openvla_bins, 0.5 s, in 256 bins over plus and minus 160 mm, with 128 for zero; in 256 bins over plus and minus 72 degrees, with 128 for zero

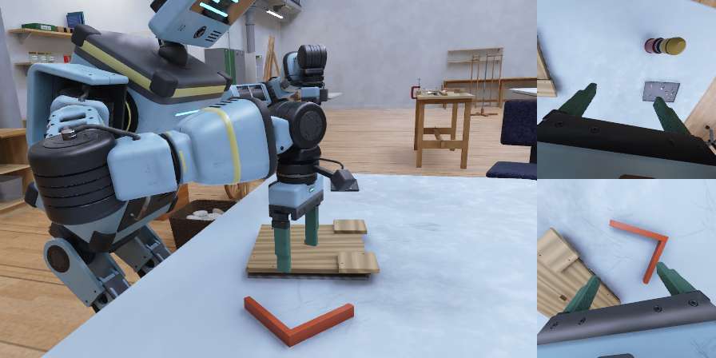R 50 118 666, 4 97 24, -48 23 -85, 100. L 139 -162 1251, 5 97 24, 31 -25 92, 100. Base. Camera 385, -4 -97 -24

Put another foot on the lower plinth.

59 145 69 129 155 135 231 128 128 128 128 128 128 231 128 128 128
